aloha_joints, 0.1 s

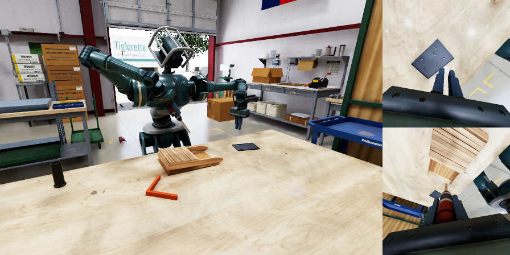R joints -31 134 39 124 -30 44 -86, 357 -99 275, 0 58 -82, -82 -47 -33, 30. L joints 107 83 -111 127 -91 86 -27, 338 341 131, 0 0 -100, -94 -34 0, 11. Torso joints 337. Base. Camera 1267 -503 512, -84 46 -30, 48 88 1
[1.875, 1.440, -1.941, 2.210, -1.581, 1.498, -0.464, 0.10, -0.538, 2.343, 0.687, 2.168, -0.520, 0.765, -1.508, 0.27, 0.337, 0.000, 0.000, 0.000]

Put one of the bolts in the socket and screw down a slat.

[1.885, 1.430, -2.001, 2.186, -1.606, 1.455, -0.801, 0.10, -0.541, 2.341, 0.685, 2.170, -0.522, 0.761, -1.510, 0.00, 0.339, 0.000, 0.000, 0.000]
